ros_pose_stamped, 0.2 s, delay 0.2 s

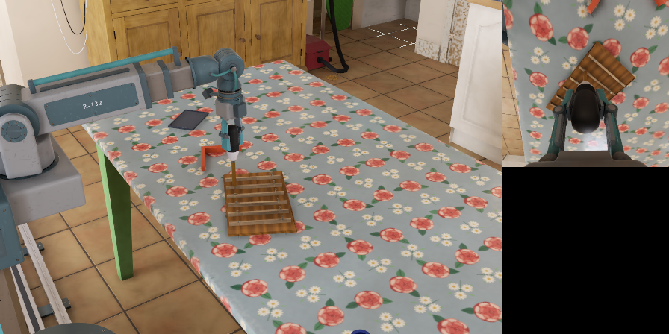R 575 -107 162, 1 0 -100, 97 26 1, 36. Base. Camera -124 -1386 914, 44 75 -50, 86 -52 -2
pose: {position: {x: 0.5746, y: -0.1069, z: 0.1623}, orientation: {x: 0.608, y: 0.794, z: 0.003, w: 0.005}}
gripper: {position: 0.0360}
base: {forward: 0.0000, left: 0.0000, turn_left: 0.000}

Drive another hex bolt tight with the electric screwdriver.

pose: {position: {x: 0.5791, y: -0.1036, z: 0.1634}, orientation: {x: 0.608, y: 0.794, z: -0.015, w: -0.002}}
gripper: {position: 0.0203}
